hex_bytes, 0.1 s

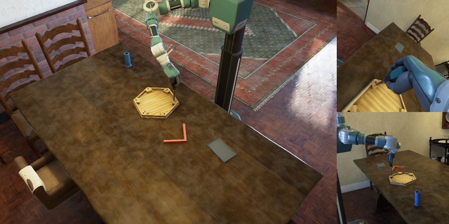R 16 1063 1260, 4 100 1, 68 -2 -73, 25, tips 15 26 124, 24 64 125, 6 67 125, -10 43 56, -22 42 51. Base. Camera 2011, -1 72 69, 100 2 0

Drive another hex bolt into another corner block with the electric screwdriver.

802801821800800800E4A800800800800800800800800800800800800800800800800800800
